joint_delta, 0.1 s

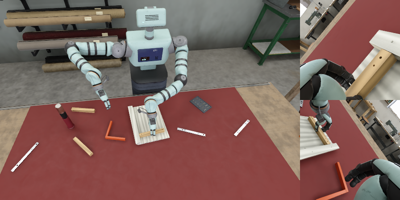R joints 34 103 -25 123 99 -53 37, 473 -340 172, 0 0 -100, 94 34 0, 45, tips 12 11 104, 20 68 106, 5 68 105. L joints 81 8 -62 57 53 -88 95, 632 -67 29, 2 3 -100, -100 -4 -2, 16, tips 14 -27 103, 20 -56 105, 6 -55 104. Torso joints 181. Base. Camera 1180 -180 981, -65 11 -75, 16 99 1

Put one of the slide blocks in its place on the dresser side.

R500500500500500500500501t500500500i500500500m500501500 L501497498493498509492485t501480492i499510497m499509496 B500500500
